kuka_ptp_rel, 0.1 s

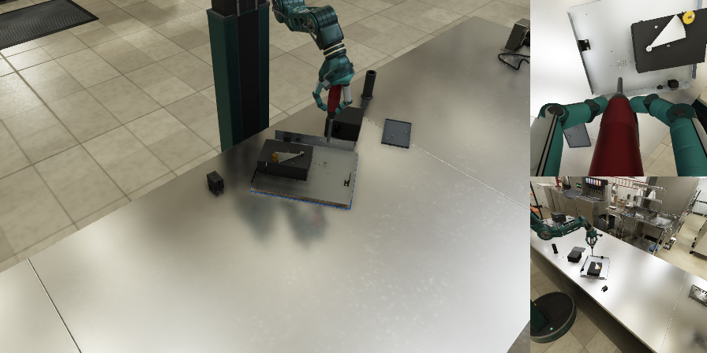R joints 24 20 91 13 -72 163, 526 -173 235, 2 2 -100, -99 12 -2, 28, tips 0 -23 152, 20 12 151, -19 11 152. Torso joints 839. Base. Camera 1154 -1002 932, -54 48 -69, 67 74 0

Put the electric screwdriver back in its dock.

GRIP(13.5)
SET_index({index_x 1.0, index_y 0.0, index_z 0.0})
